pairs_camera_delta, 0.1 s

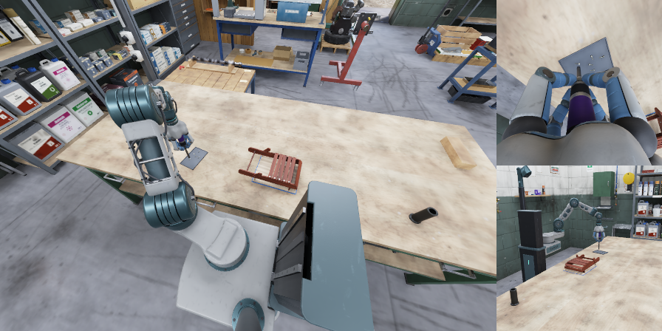R -341 -106 873, 1 57 82, 99 10 -8, 20, tips 0 -20 155, 20 0 156, 0 19 155, -19 0 154. Base. Head -75 54. Camera 774, 0 -59 -81

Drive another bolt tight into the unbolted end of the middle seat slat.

position x=+0 y=+6 z=+7 rotation rx=-0.1 ry=-0.2 rz=-0.6 grip=-15 thumb thumb_x=+0 thumb_y=+26 thumb_z=-16 index index_x=-37 index_y=-11 index_z=-27 middle middle_x=+0 middle_y=-27 middle_z=-17 ring ring_x=+37 ring_y=-10 ring_z=-27 | base forward=+0 left=+0 turn_left=+0.0
